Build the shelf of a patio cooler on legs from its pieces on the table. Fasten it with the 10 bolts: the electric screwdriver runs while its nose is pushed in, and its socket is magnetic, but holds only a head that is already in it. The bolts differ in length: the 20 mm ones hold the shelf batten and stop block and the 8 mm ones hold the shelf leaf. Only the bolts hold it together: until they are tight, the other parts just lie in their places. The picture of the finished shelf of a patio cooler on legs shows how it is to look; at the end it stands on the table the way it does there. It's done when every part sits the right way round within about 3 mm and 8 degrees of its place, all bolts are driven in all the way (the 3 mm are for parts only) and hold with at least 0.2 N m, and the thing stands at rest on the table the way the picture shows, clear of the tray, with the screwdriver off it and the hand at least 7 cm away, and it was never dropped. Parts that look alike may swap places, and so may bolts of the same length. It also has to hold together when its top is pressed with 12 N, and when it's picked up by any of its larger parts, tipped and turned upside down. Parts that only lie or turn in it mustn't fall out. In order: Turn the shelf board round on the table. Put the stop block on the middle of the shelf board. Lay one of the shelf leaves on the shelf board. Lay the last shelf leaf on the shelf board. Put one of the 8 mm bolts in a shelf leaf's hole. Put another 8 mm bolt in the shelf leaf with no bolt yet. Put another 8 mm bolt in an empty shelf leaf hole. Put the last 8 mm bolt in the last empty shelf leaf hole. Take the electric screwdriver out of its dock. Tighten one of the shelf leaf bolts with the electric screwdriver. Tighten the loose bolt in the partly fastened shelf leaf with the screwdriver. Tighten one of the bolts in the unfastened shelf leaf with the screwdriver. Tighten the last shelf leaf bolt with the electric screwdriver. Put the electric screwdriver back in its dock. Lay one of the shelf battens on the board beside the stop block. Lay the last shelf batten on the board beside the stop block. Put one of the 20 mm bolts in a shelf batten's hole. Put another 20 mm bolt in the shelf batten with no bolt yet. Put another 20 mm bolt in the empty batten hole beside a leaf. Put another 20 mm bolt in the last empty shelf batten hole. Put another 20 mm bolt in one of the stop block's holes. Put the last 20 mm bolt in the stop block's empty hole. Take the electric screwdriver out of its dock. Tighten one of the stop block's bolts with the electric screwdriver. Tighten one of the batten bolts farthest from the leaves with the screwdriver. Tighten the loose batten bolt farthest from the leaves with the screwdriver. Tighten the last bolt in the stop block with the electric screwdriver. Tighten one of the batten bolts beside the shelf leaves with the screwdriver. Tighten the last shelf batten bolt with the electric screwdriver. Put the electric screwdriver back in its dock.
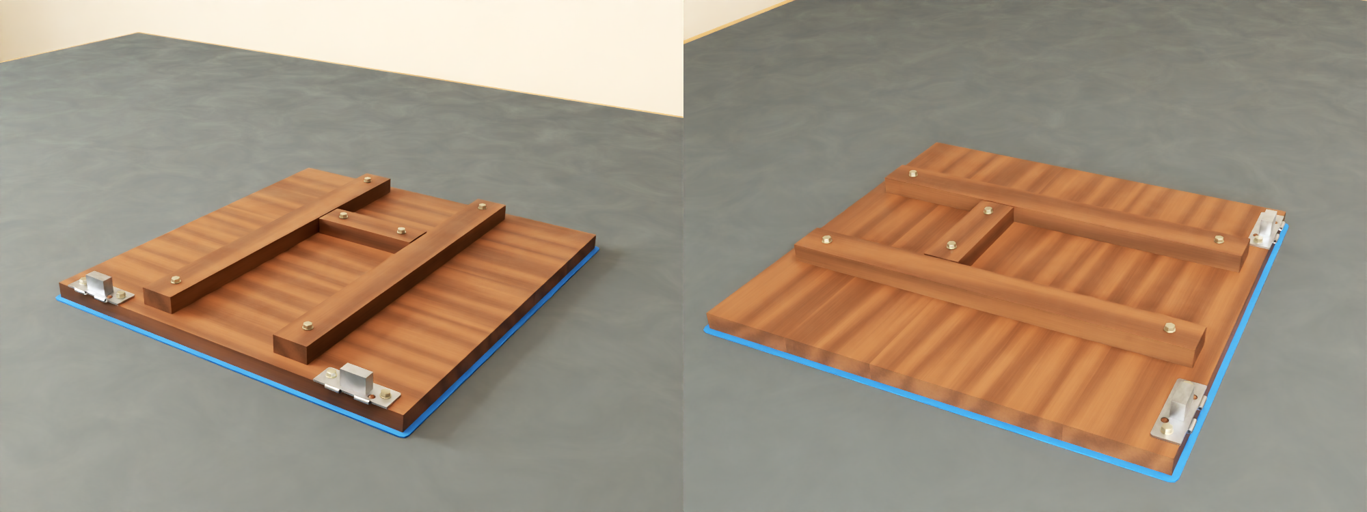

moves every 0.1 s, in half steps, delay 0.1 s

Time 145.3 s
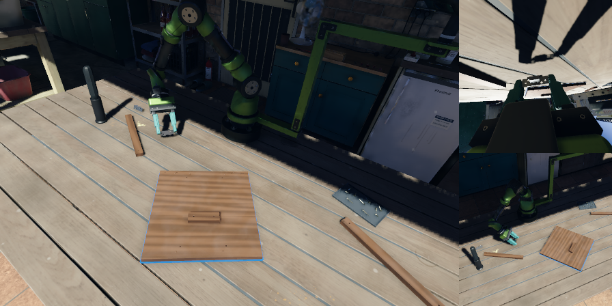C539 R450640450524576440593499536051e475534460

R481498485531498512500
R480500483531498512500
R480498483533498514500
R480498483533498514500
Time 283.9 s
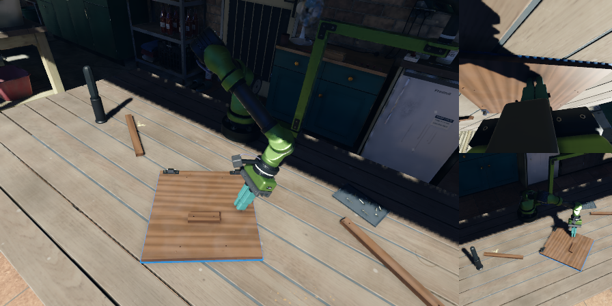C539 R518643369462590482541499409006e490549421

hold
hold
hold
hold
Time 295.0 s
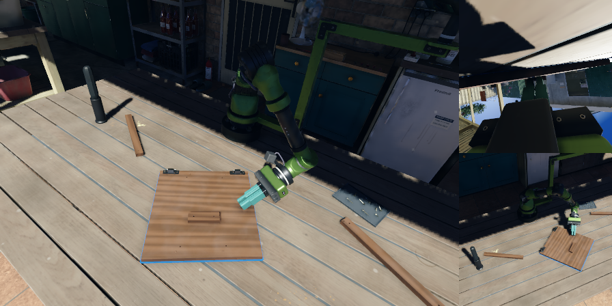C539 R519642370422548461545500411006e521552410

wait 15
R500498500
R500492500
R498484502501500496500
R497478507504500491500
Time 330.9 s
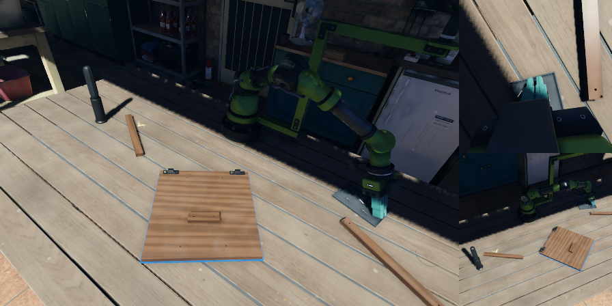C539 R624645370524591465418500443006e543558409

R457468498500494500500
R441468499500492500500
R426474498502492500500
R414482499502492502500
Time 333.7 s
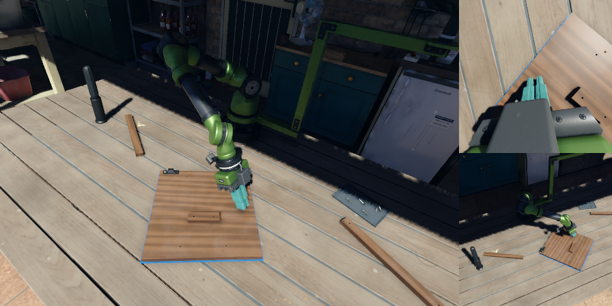C539 R521642369534591475441500419006e463557442

R500502500
hold
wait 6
R500500500500498500515
R500500500500498500508
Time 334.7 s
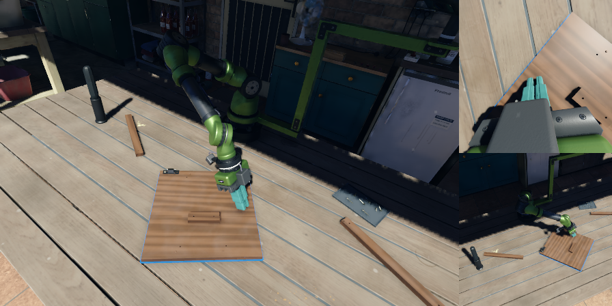C539 R521643369534591475441500419006e463557442

R500500500500500500500
hold
hold
hold
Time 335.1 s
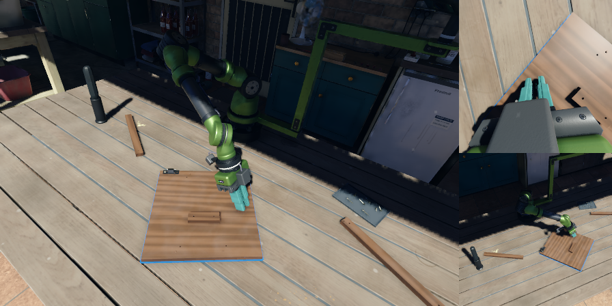C539 R521643369534591475442500419014e463558442

hold
hold
hold
hold
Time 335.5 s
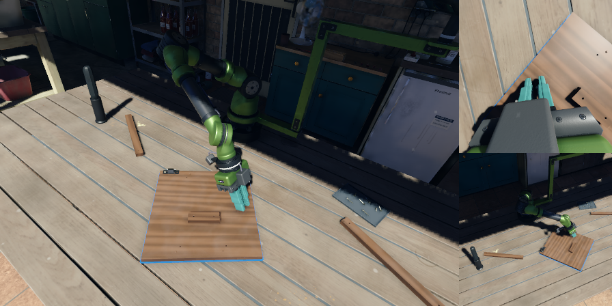C539 R521643369534591475442500419014e463558442

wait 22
R500498500
R500496500500502502500
R500492500503508504506
R500490500503514505500
R500492500505520507500
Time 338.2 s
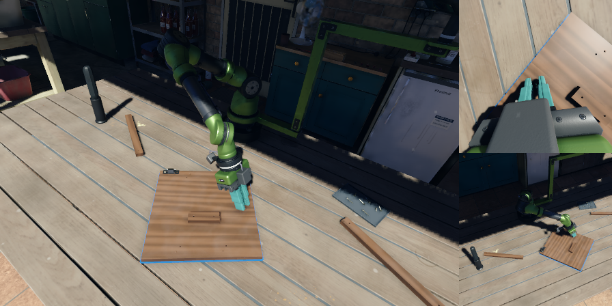C539 R521642369532591475440500420014e464556442

R500494500508526509500e529470490
R500494498510530510500
R500494498512532510500
R500494500512534510500
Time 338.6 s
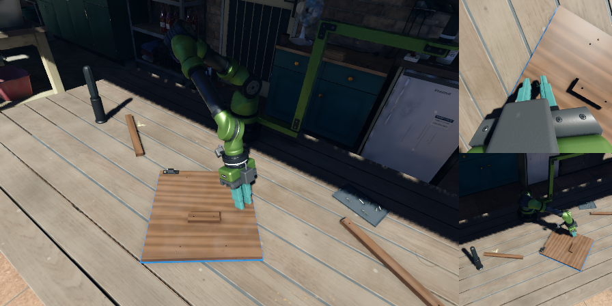C539 R521641369523594475428500431020e470549439

R500496500512534510500
R500496500514532507500
R500496500513532506500
R498496500513532506500
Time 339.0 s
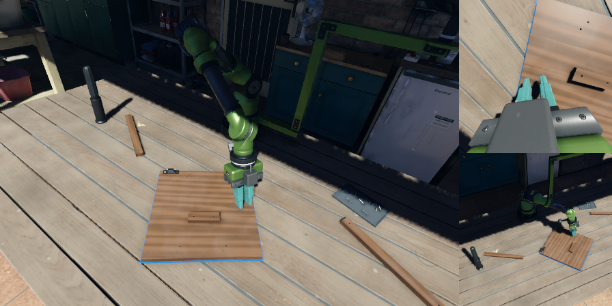C539 R521640369511597480413500451020e479544435

R498496500513532506500
R500496500515532505500e518502480
R502496500515532505500
R502496500515532503500
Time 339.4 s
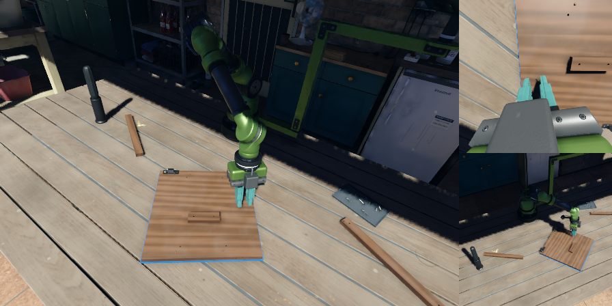C539 R521638369502600490403500477020e484542432

R500496500516534501500
R500496500516534501500
R500496500514532499500
R500496500514532499500
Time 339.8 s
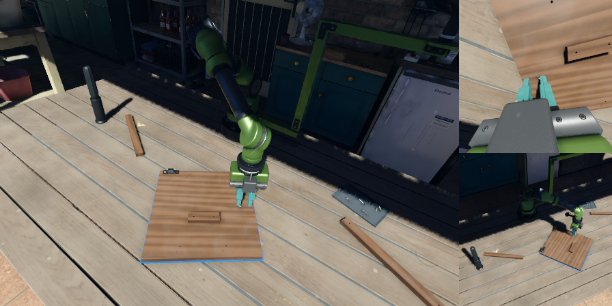C539 R521638369500600501400500499020e488544427

R498498500516532497500
R500498500516532497500
R500498500516532497500e495516487
R500496500515532495500
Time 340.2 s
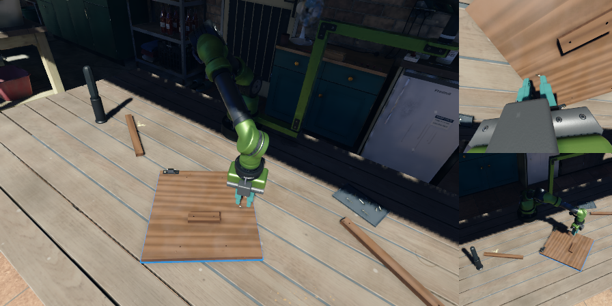C539 R521637369504599514404500526020e489546424

R498498500513532493500
R500498500513532493500
R500498500513534491500
R500498500513534491500
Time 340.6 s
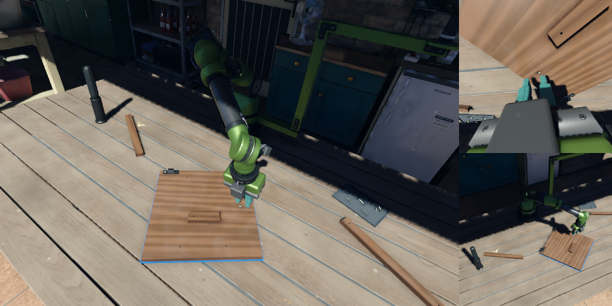C539 R521636369513597522413500549020e488549422

R500498500513532491500
R500496500512532489500
R498498500510532488500
R498498500510532488500e475514507
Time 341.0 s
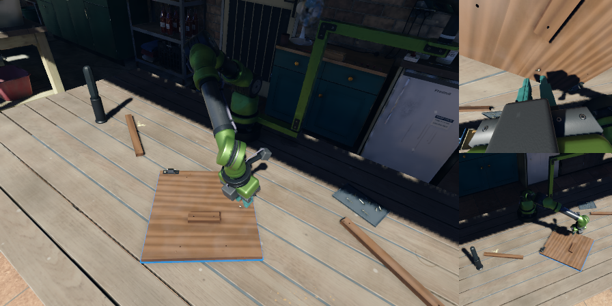C539 R521636369526593527428500569020e485552422

R500498500510532488500
R500498500510532488500
R500498500507532486500
R500498500507532486500
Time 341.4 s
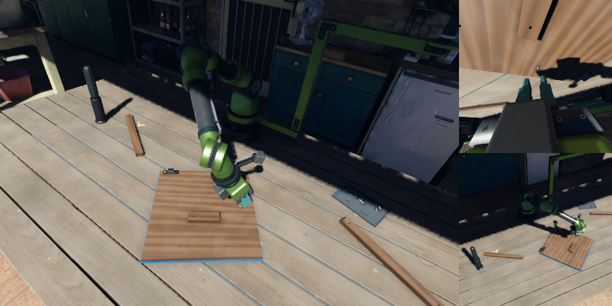C539 R521635369539588526445500583020e480554424

R500498500506532487500
R500500500505532485500
R498500500505532485500e467510527
R498498500503534485500
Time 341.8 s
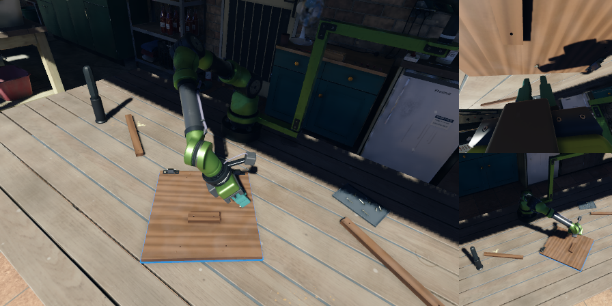C539 R521635369555581517470500595020e475555428

R498498500503534485500
R498498500501532484500
R500500500501530484500
R500500500499532486500
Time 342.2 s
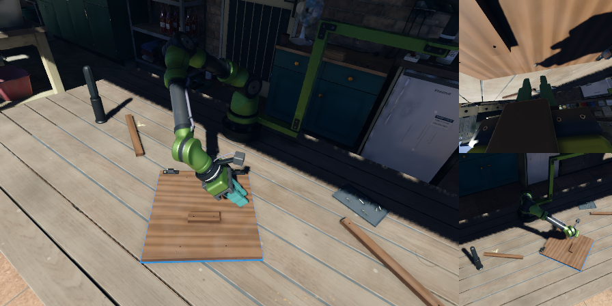C539 R520634369567574503495500600020e468556435

R500500500499532486500
R498500498497532484500
R498500500497532484500
R498500500497532484500
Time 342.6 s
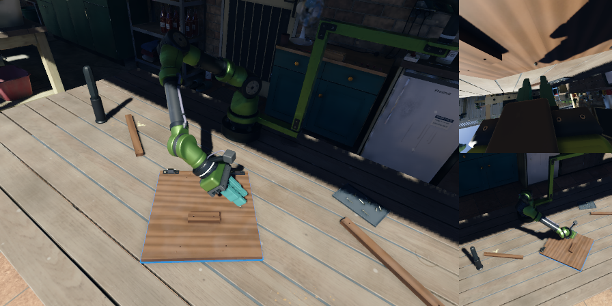C539 R520635369574566486519500598020e462557442

R500500500495532485500e470522543
R500500500493532485500
R500500500493532487500
R500502502494528489500
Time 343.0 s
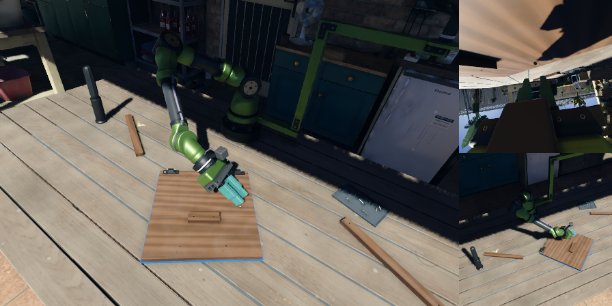C539 R520635369575556465543500591020e456561452

R500504500494524489500
R500506500495516493500
R500506500497510496500
R500504500
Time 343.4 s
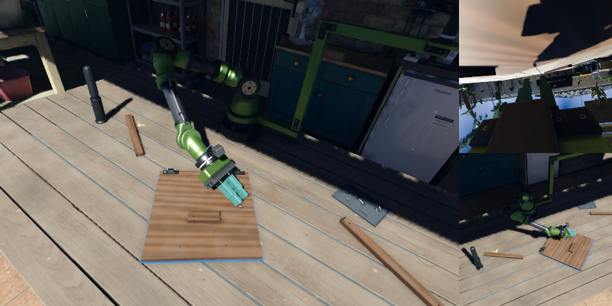C539 R520635369571549450557500582020e451567459

hold
hold
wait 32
R500502500500500500492
R502506500500496500500
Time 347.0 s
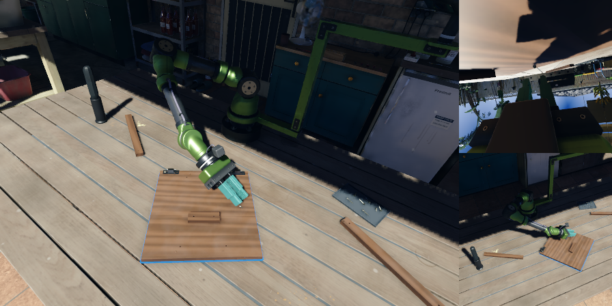C539 R520636369570548448560500580020e451568459

R504512501500494500500
R505518503500490500500
R503520504500490500500
R503518504500492500500
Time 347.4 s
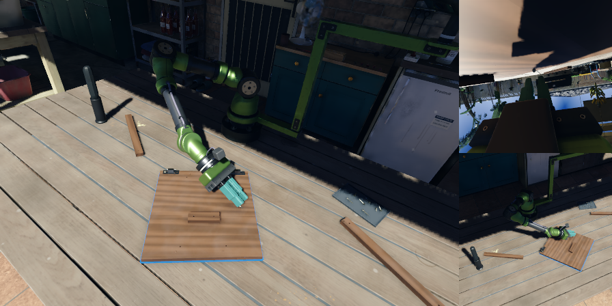C539 R520638369573548451556500583012e451570457

R502514502
hold
R500504500
R500504500500500500488
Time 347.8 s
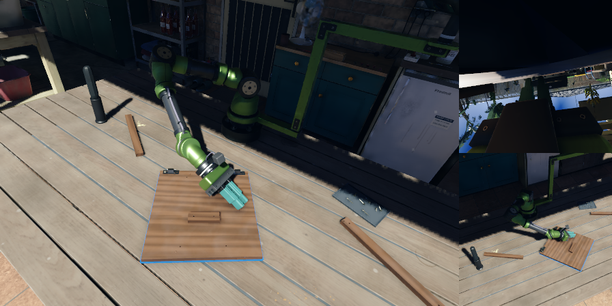C539 R521641369574548454553500585012e450572456

R500502500
hold
hold
hold
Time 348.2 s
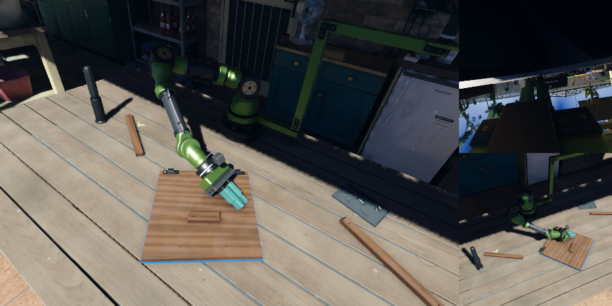C539 R521642369574548454553500585011e450573456

hold
hold
hold
hold
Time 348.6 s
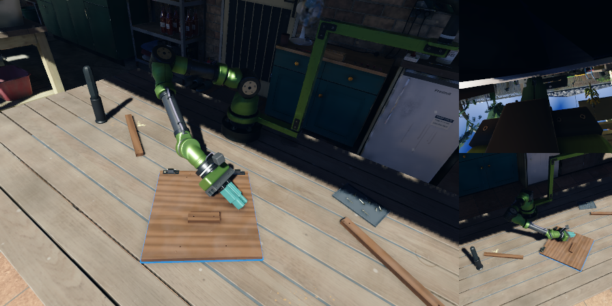C539 R521642369574548454553500585006e450573456

hold
hold
hold
hold
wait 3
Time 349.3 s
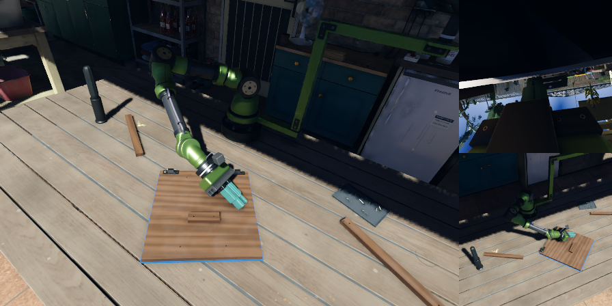C539 R521642369574548454553500585006e450573456

hold
hold
hold
hold
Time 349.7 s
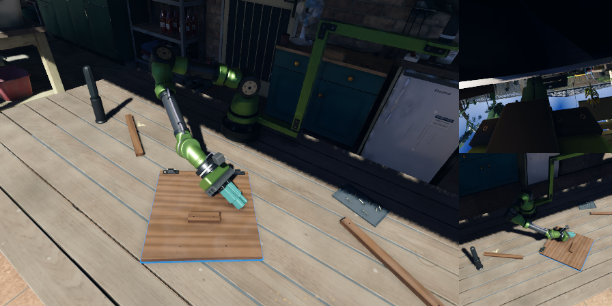C539 R521642369574548454553500585006e450573456

hold
R500500500
R498496500
R496488503502500502500
R493476504504500507500
